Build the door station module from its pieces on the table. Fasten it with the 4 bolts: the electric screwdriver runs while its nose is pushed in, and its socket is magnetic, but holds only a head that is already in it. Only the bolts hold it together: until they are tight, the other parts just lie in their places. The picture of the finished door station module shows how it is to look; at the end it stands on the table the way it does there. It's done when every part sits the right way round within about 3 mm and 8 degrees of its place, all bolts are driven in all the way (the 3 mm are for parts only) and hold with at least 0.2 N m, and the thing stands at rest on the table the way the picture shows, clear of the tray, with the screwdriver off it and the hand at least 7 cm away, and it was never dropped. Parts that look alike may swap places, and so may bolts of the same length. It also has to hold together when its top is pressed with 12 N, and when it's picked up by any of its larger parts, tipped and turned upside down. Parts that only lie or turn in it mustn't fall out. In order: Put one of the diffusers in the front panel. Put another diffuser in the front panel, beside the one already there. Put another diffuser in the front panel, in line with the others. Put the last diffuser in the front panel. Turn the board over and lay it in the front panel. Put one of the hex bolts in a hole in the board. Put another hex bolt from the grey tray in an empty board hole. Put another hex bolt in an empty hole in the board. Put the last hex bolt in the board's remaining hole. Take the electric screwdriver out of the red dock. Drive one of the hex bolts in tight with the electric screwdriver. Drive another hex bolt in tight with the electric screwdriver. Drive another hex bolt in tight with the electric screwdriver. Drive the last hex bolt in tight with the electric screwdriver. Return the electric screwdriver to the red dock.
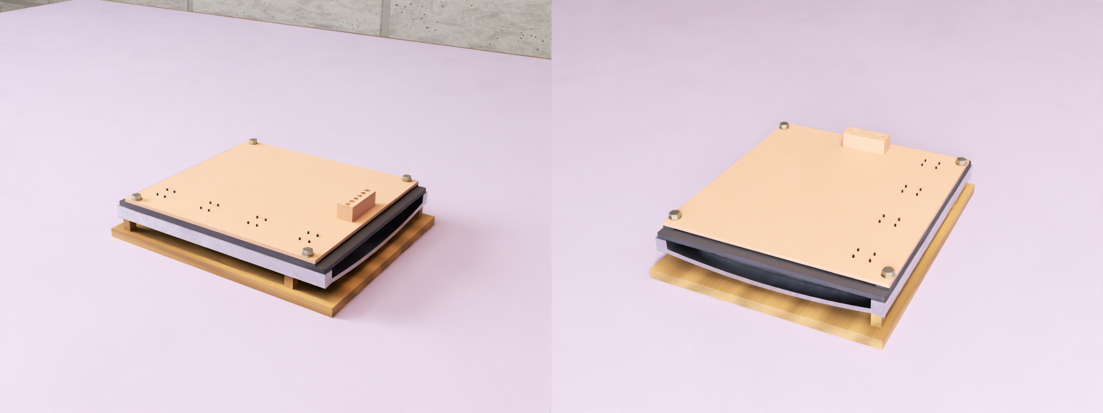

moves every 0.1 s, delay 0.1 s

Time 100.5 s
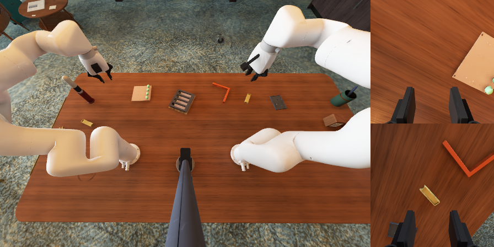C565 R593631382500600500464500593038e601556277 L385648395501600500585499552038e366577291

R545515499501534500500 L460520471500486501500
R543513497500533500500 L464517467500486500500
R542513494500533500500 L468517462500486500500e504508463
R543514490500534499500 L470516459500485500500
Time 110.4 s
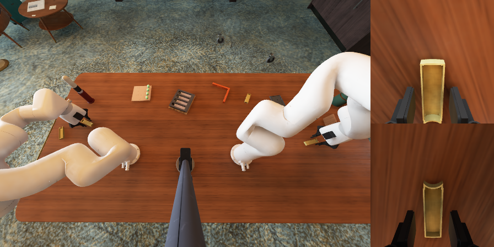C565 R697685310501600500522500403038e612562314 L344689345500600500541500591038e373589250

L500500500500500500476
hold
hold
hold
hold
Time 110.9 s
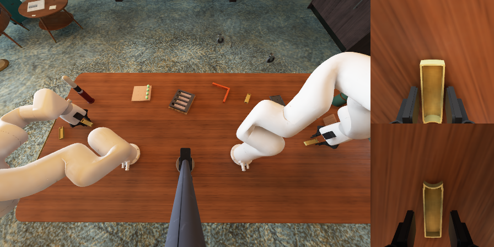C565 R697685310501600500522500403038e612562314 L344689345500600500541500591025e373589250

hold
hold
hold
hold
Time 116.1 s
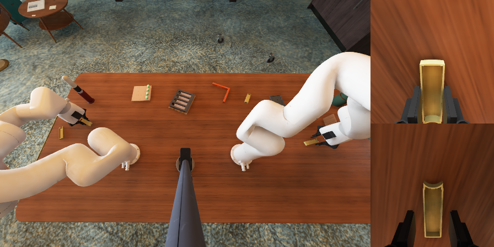C565 R697685310501600500523500403038e612562314 L344685345500600500541500591022e375588250

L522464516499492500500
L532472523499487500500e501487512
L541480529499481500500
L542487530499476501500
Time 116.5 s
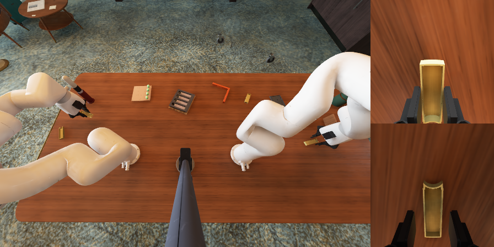C565 R697685310501600500522500403038e612562314 L355671353499600500527501596023e378583251

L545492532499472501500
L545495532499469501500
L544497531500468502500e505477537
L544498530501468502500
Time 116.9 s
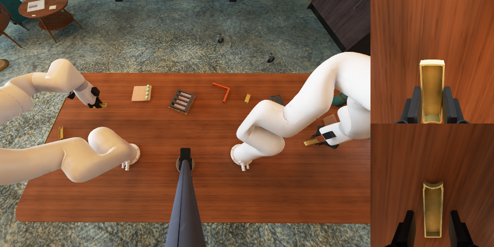C565 R697685310501600500522500403038e612562314 L374668366497600497484503599023e379572265

L545499529501468502500
L547498528501468502500
L549499525501468502500
L549499522501468502500e528483535
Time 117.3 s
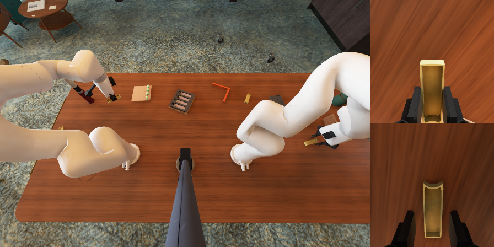C565 R697685310501600500523500403038e612562314 L394667378495600496440501580022e386562283

L551499521501467503500
L550499519501467503500
L551499517501468503500
L552498515501467503500
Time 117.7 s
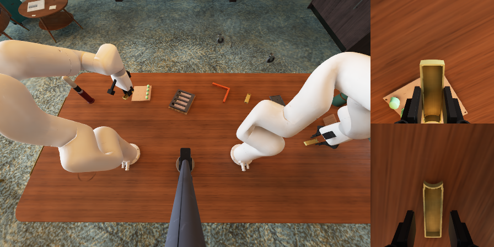C565 R697685310501600500522500403038e612562314 L415667386493600494409496542022e401556297

L552498513502468503500
L553499512502468503500
L552500511502468504500
L554499510502468504500
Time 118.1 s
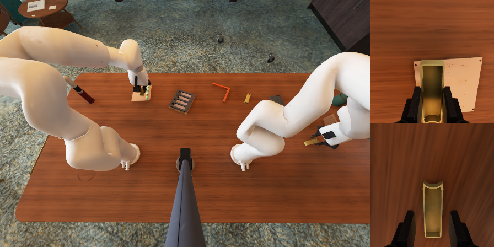C565 R697685310501600500522500403038e612562314 L438666391491599492401491495022e419554305

L553499508502468504500e543507509
L552499506502468504500
R500500500 L554500505502469504500
L554501506502469504500
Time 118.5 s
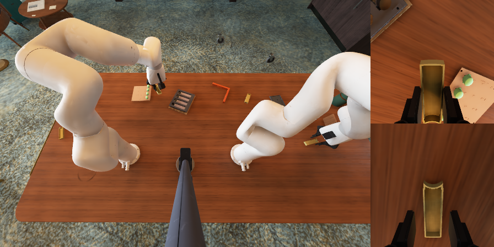C565 R697685310501600500522500403038e612562314 L461666394489599490415486449022e438557309

L555502505502470504500
L555503505502472504500e542521505
L553507506502476504500
L552511505501481503500
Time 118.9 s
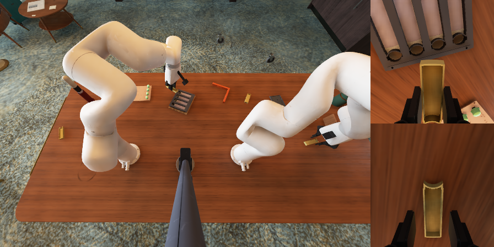C565 R697685310501600500523500403038e612562314 L485667396487598488445483418022e456564311

L546518505501487502500
L536524504501493501500
L521525503
L508522502501499499500
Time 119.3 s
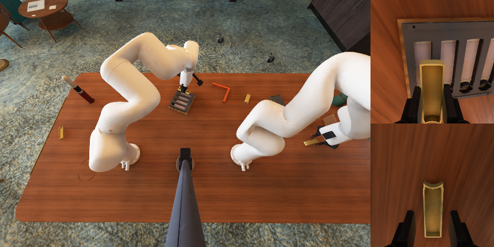C565 R697685310501600500522500403038e612562314 L503676397486598487461482410022e469575315

L500513501
hold
L500500500500500500500
hold
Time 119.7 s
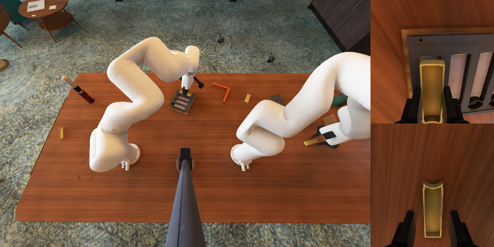C565 R697685310501600500522500403038e612562314 L504680397487598487461483409022e471578316

hold
hold
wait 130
L500503500
L500505499
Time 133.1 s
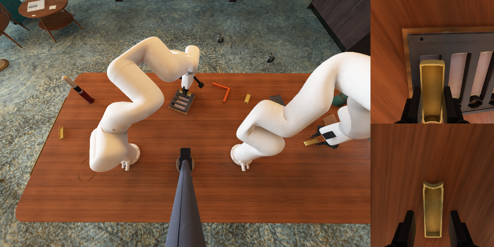C565 R697685310501600500523500403038e612562314 L504680398487598487461483409022e471578316

L499506498
L500504500500500500500
L501503501
L502502501
